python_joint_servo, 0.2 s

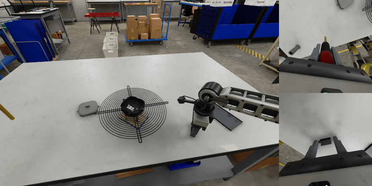R joints 68 51 -86 98 -106 80 -20, 439 -242 775, -1 -1 -100, 93 -37 0, 52. L joints 101 77 -77 95 -86 113 -7, 392 442 1044, 1 0 -100, -44 -90 0, 35. Torso joints 363. Base. Head 0 40. Camera 125 0 1246, 77 0 -64, 0 -100 0
right.servo_j([1.184, 0.883, -1.493, 1.717, -1.847, 1.393, -0.343])
right.gripper.move(0.052)
left.servo_j([1.755, 1.343, -1.338, 1.650, -1.494, 1.969, -0.123])
left.gripper.move(0.035)
torso.move(0.363)
base.move(0.000, 0.000, 0.000)
head.move(0.000, 0.697)

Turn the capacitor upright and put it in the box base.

right.servo_j([1.185, 0.883, -1.493, 1.717, -1.845, 1.395, -0.343])
right.gripper.move(0.025)
left.servo_j([1.757, 1.343, -1.336, 1.649, -1.493, 1.972, -0.122])
left.gripper.move(0.025)
head.move(-0.002, 0.697)
